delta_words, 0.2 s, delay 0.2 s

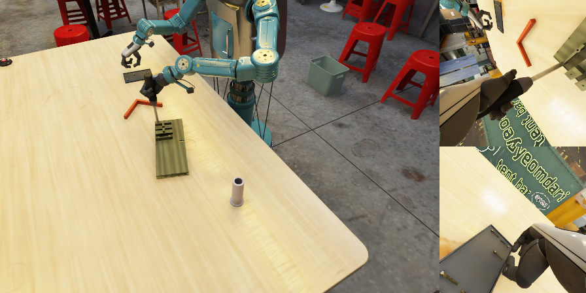R -464 799 1392, -3 100 -2, -91 -3 -41, 3, tips 18 33 106, 18 60 108, 6 43 74. L -295 656 899, -59 48 -65, 67 -15 -72, 0, tips 67 -96 78, 21 -32 74, 4 -29 64. Base. Camera 833, 0 71 71, 100 -1 0

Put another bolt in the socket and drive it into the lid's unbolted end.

R right 0 close 1t500500500i500500500m500500499 L down 3 near 1 tipaway 0t498500502i500499492m501494493 B500500500
